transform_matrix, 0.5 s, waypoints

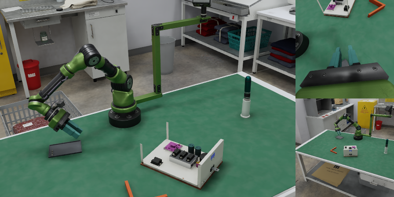R 169 -295 112, 48 61 -64, 79 -61 1, 24. Camera 1417 -569 905, -79 40 -46, 47 88 -4
matrix: 0.384 0.790 0.478 0.169 0.507 -0.613 0.606 -0.295 0.772 0.009 -0.636 0.112; gripper: 0.024

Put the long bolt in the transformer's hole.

matrix: 0.507 0.326 0.798 0.124 0.183 -0.945 0.269 -0.346 0.842 0.010 -0.539 0.091
